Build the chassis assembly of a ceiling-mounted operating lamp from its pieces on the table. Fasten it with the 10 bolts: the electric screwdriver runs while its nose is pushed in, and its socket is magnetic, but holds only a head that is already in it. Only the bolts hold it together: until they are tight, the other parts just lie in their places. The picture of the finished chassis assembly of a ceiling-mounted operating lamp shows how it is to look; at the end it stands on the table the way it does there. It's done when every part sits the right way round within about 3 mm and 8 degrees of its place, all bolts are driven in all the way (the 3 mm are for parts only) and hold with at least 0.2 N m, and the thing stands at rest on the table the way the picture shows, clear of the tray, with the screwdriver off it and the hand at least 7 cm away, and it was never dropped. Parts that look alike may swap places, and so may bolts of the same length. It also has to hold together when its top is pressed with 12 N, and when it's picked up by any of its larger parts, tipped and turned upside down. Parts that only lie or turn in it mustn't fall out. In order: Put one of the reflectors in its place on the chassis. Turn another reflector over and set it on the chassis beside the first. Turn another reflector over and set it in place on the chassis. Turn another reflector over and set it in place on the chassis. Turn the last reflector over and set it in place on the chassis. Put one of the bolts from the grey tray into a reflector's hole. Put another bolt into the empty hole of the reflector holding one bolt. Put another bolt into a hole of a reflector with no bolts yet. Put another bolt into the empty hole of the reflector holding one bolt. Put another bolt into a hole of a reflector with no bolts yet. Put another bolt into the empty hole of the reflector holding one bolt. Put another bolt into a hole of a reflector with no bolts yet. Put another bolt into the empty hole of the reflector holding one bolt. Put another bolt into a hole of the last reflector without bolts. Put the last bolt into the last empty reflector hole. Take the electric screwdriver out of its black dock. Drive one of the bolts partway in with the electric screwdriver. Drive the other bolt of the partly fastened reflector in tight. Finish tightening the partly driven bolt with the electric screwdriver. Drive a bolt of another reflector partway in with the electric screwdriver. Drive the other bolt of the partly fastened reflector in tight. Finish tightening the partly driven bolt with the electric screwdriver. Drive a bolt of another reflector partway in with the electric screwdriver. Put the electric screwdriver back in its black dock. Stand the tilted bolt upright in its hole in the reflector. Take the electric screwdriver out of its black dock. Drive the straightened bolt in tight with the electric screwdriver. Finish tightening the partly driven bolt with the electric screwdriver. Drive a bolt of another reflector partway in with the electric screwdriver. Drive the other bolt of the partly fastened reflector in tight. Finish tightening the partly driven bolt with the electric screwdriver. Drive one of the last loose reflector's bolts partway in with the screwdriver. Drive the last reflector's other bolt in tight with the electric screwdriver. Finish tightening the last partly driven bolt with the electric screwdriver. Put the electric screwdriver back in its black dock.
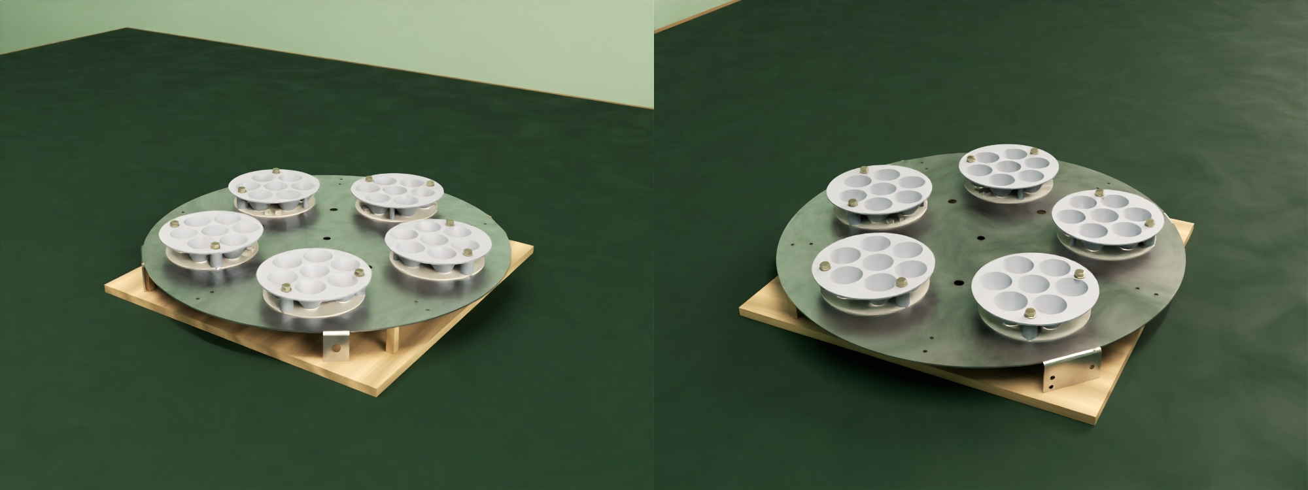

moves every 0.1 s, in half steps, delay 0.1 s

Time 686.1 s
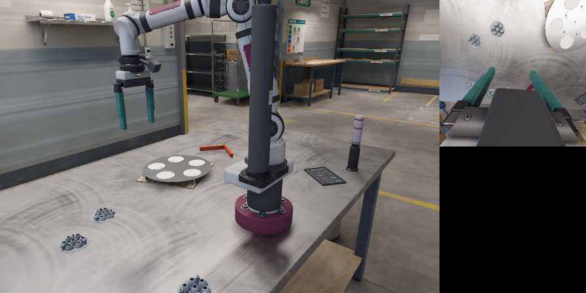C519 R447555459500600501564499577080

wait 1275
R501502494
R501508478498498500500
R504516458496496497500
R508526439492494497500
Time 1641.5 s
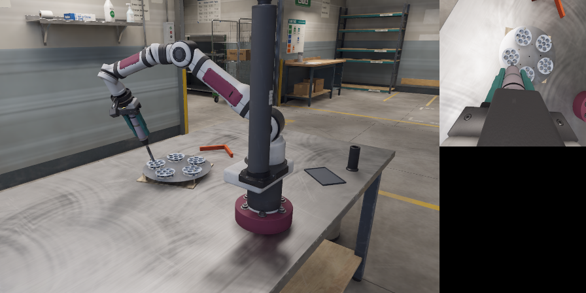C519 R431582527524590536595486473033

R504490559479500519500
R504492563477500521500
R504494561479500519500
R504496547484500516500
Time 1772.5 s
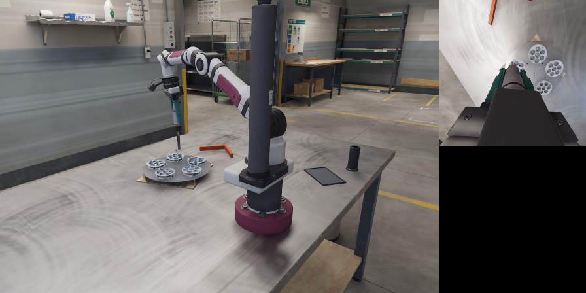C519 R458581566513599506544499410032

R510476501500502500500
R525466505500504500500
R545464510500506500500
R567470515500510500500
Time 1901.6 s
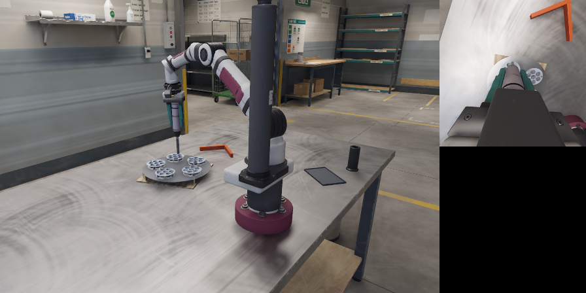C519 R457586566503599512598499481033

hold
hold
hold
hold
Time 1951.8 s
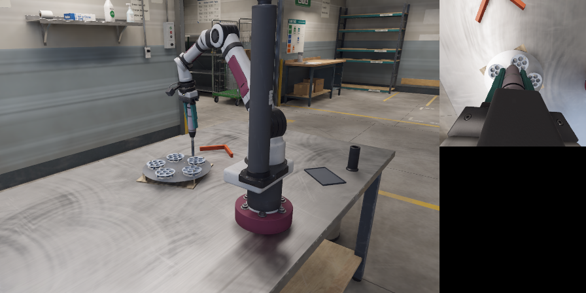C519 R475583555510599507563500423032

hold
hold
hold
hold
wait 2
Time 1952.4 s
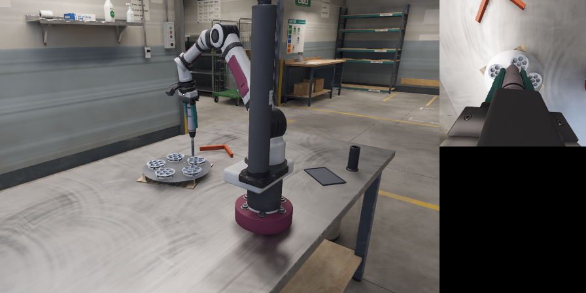C519 R475583555510599507563500423032

hold
hold
hold
hold
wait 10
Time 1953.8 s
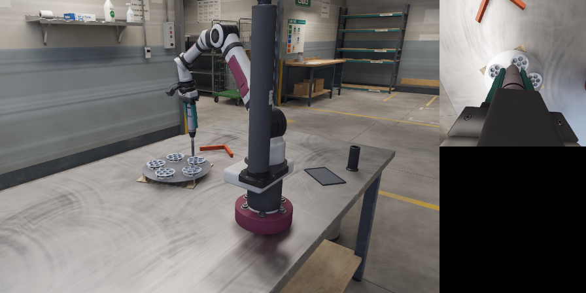C519 R475583555510599507563500423032

hold
hold
hold
hold
hold
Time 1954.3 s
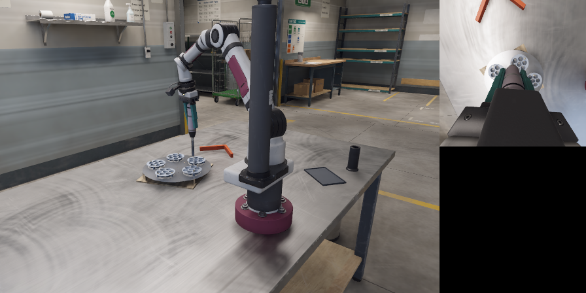C519 R475583555510599507563500423032

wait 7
R500498500
R500496500
hold
R500498502
R500500502
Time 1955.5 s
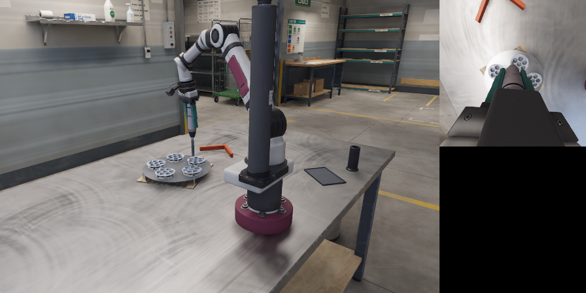C519 R475583555510599507563500423032

R502502500
hold
R500500500
hold
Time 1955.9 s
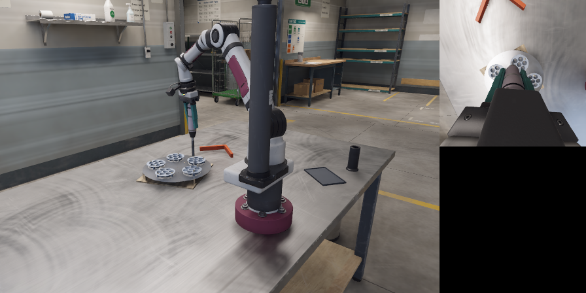C519 R475583555510599508563500423032

hold
hold
hold
hold
hold
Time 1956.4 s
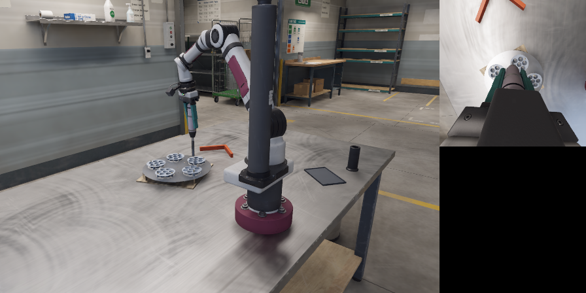C519 R475583555510599508563500423032

hold
hold
hold
hold
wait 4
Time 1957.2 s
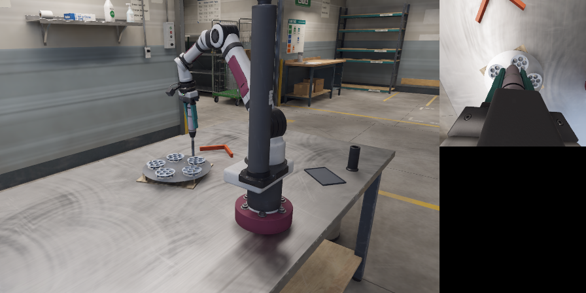C519 R475583555510599508563500423032

hold
hold
hold
hold
hold
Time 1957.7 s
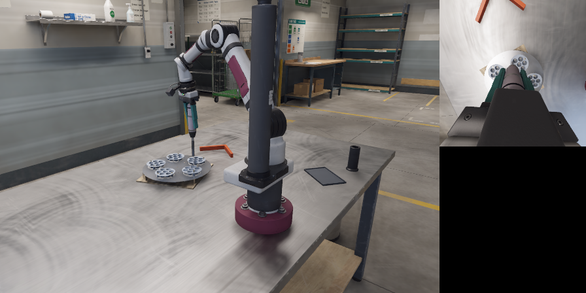C519 R475583555510599508563500423032

hold
hold
hold
hold
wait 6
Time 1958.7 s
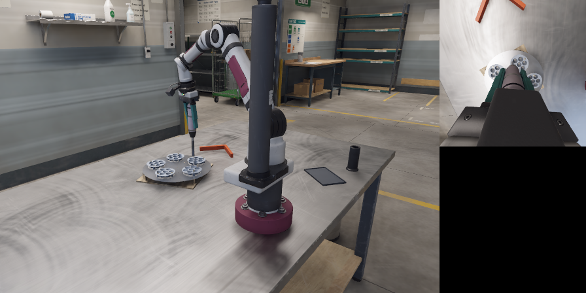C519 R475583555510599508563500423032

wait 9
R500502500
R500506500
R500508500
R500508500
R500508500
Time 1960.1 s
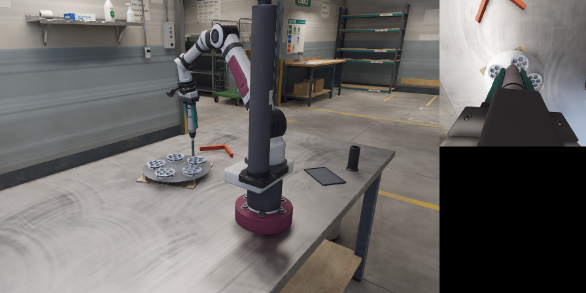C519 R475584555510599507563499423032

R500508500
hold
hold
hold
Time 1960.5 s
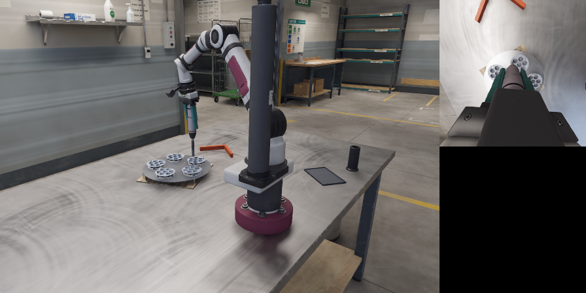C519 R475584555510599507563499423032

hold
R500506500
hold
hold
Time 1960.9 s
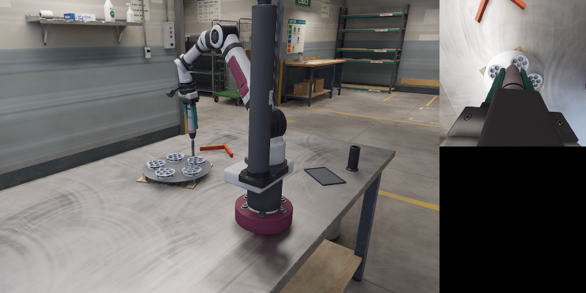C519 R475584555510599507563499423032

hold
hold
hold
hold
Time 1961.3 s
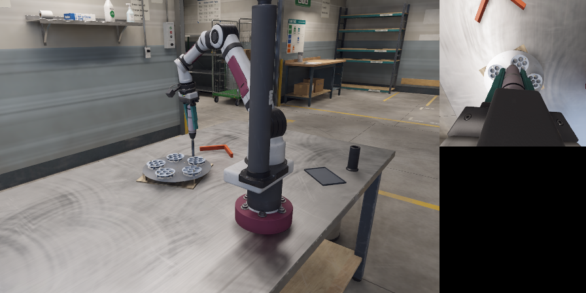C519 R475584555510599507564499423032

hold
hold
hold
hold
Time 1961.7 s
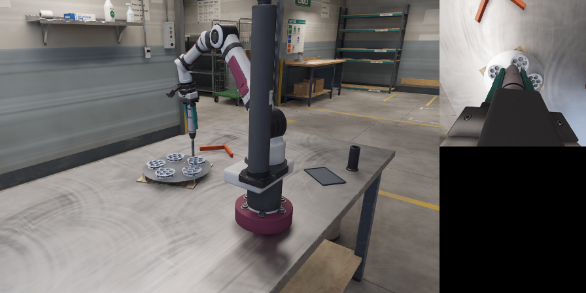C519 R475584555510599507564499423032

hold
hold
hold
hold
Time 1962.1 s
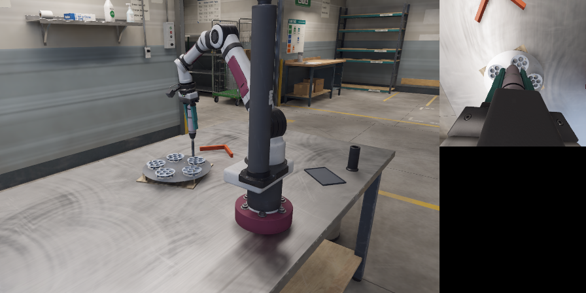C519 R475585555510599507564499423032

hold
hold
hold
hold
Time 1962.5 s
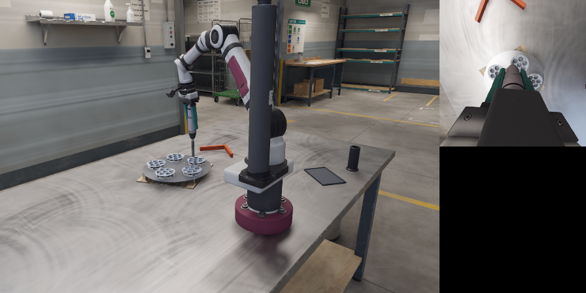C519 R475585555510599507563499423032

hold
hold
hold
hold
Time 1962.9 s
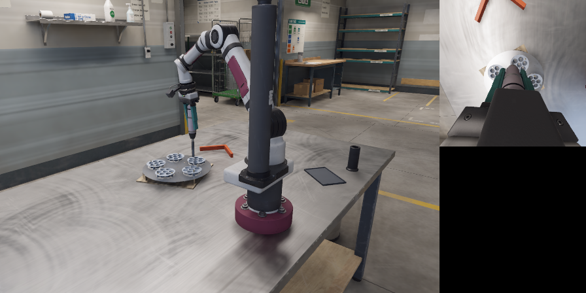C519 R475585555510599507564499423032

hold
hold
hold
hold
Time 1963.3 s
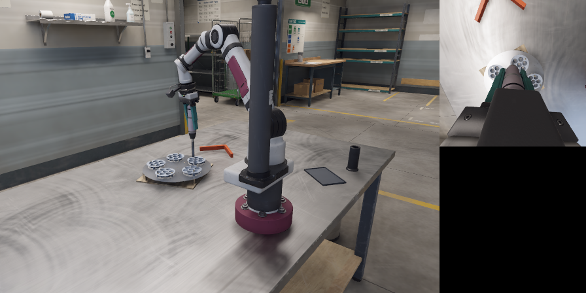C519 R475585555510599507563499423032

hold
hold
hold
hold
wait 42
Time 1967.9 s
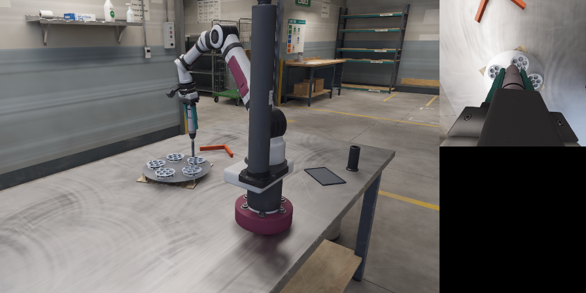C519 R475585555510599507563499423032

hold
hold
hold
hold
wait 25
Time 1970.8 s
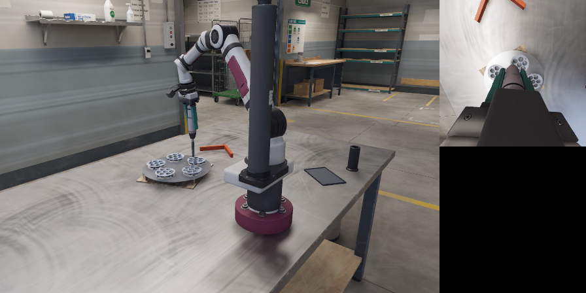C519 R475585555510599507563499423032

hold
hold
hold
hold
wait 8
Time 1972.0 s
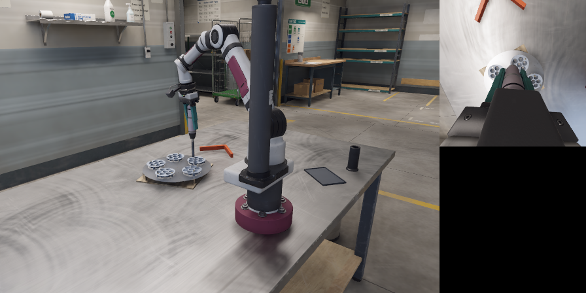C519 R475585555510599507563499423032

hold
hold
hold
hold
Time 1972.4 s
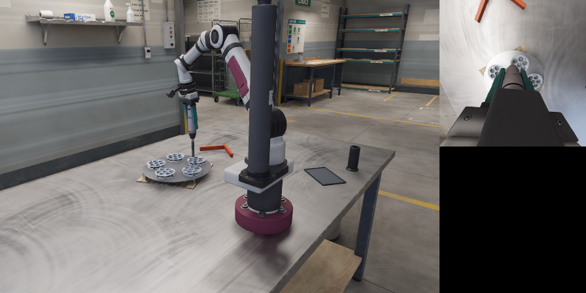C519 R475585555510599507563499423032

hold
hold
hold
hold
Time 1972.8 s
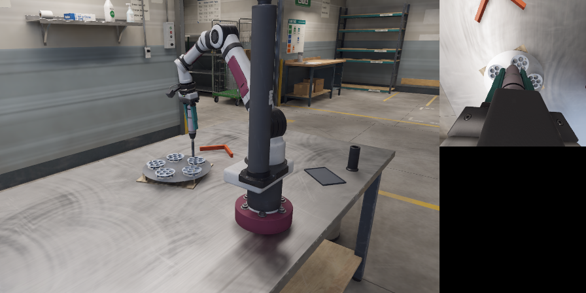C519 R475585555510599507563499423032

R498504498
R495502495503500496500
R489502492505500493500
R485502490507500491500
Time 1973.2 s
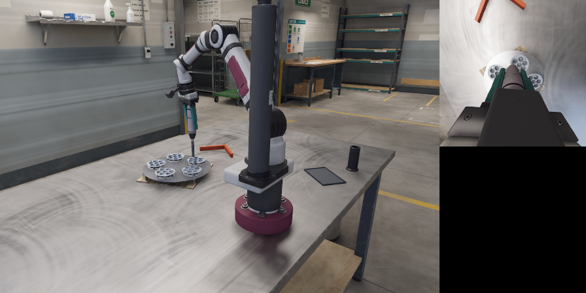C519 R474585555511599509563500423032

R484502488508500489500
R484504488508500489500
R484506488508500489500
R484506488508500489500
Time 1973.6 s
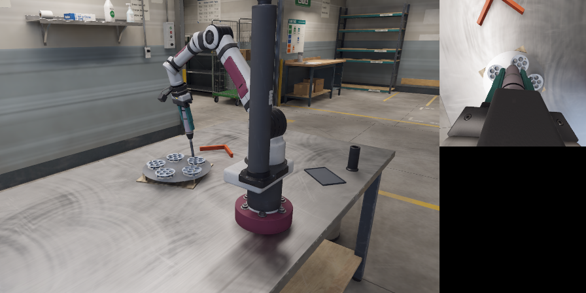C519 R471585552521597516563499423032

R484506488508500489500
R485506490506500489500
R485508490508500489500
R485508488508500489500
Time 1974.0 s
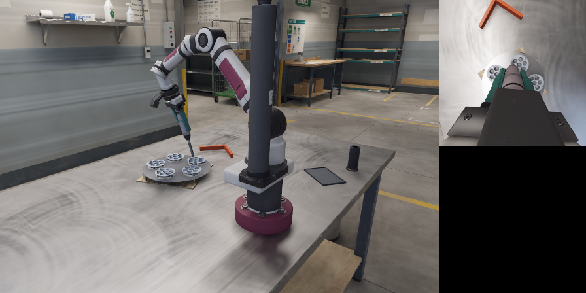C519 R468585550531593522563498422032

R485506490507500491500
R489508492505500493500
R493504495503500496500
R498498498500500500500
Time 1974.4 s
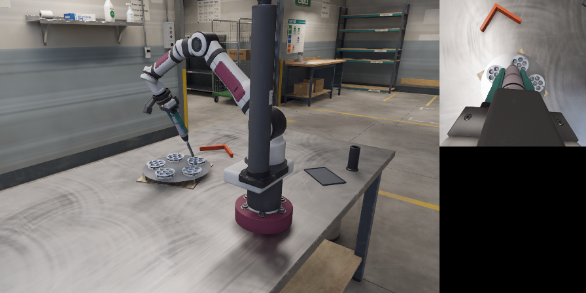C519 R465586548539588528563497422032

R500494500
R500488500
R500484500
R502484502498500502500
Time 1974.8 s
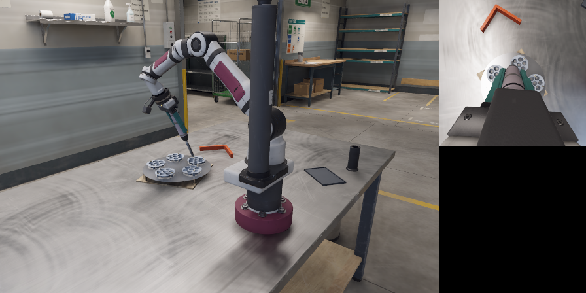C519 R465585548539588528563497422032

R508484503495500505500
R524484503492500511500
R540486501490500515500
R554488503485500520500
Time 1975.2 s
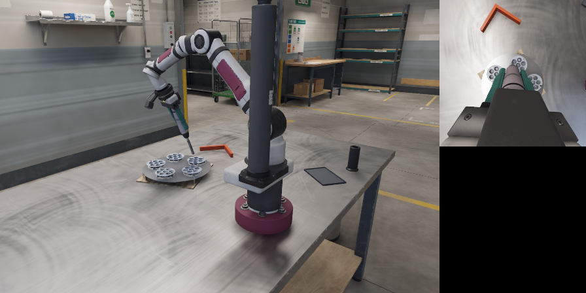C519 R468582549535590525563497422032

R562490502483500524500
R564492503482500526500
R558496504485500522500
R544498504488500515500
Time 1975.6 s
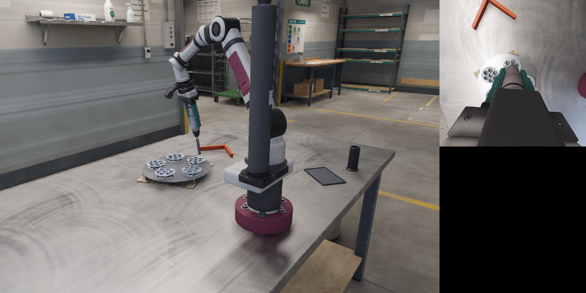C519 R480580549518597514564499423032

R528498502493502509500
hold
hold
R500498500
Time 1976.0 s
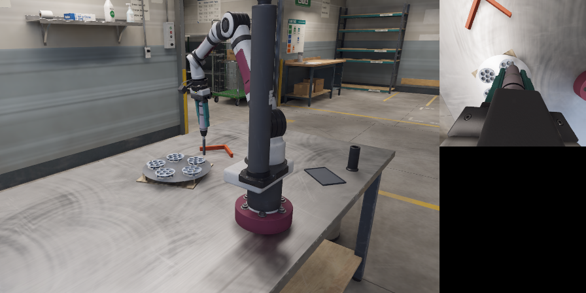C519 R487580550509599508563500422032

hold
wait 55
R498502498
R495504493
R495506493
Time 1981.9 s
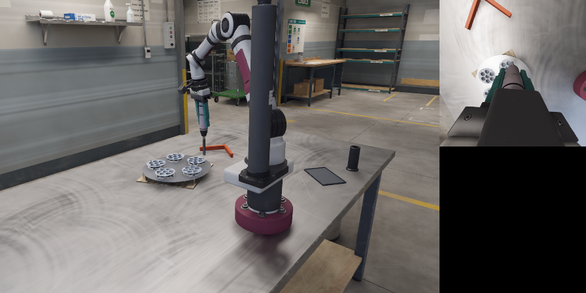C519 R487581550510599508563500422032

R498506498
R500506500
R500506500
hold
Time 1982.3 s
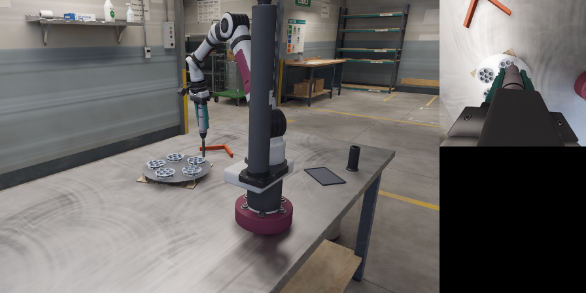C519 R486582549510599508563500422032

R500500500
hold
hold
hold
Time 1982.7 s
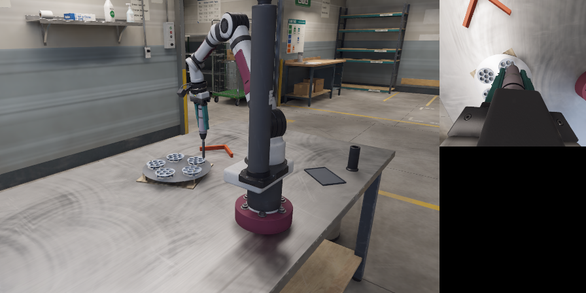C519 R486583549510599508563500422032

hold
hold
hold
hold
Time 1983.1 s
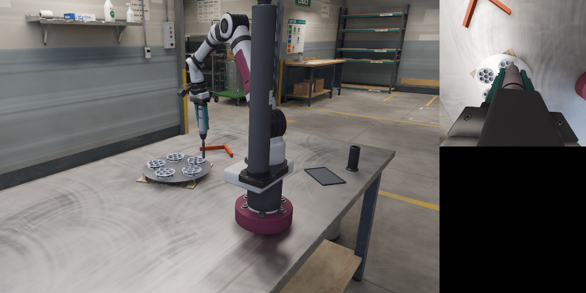C519 R486583549510599508563500422032

hold
hold
hold
hold
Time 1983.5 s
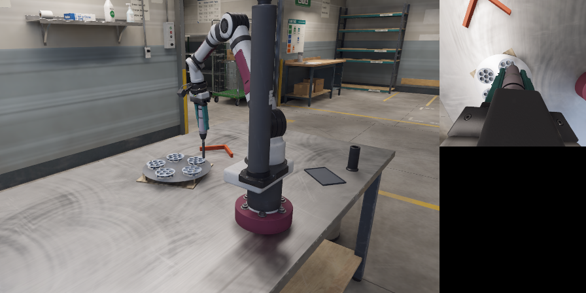C519 R486583549510599508563500422032

hold
hold
hold
hold
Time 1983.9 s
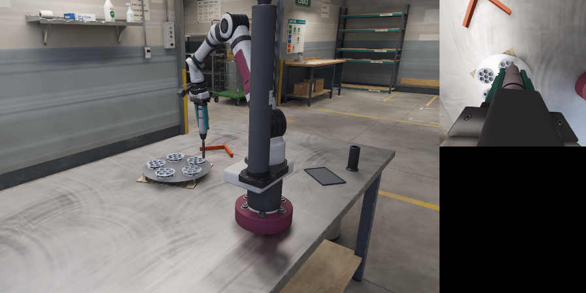C519 R486583549510599508563500422032

hold
hold
hold
hold
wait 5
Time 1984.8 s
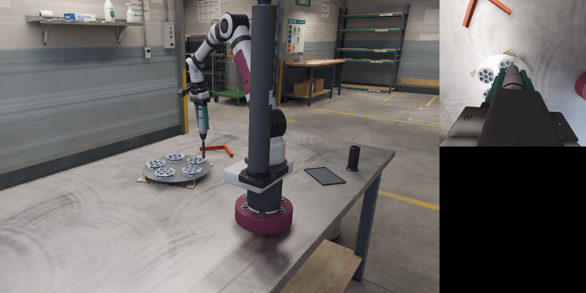C519 R486583549510599508563500422032

hold
hold
hold
hold
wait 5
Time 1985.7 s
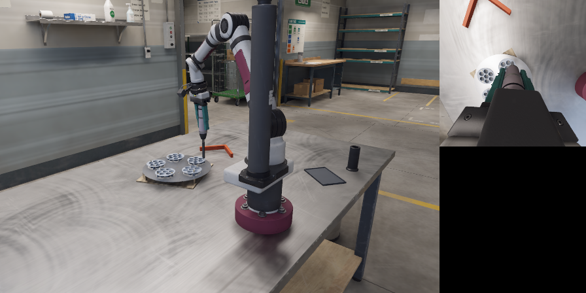C519 R486583549510599508563500422032

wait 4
R500502500
R500506500
R500508500
R500510500
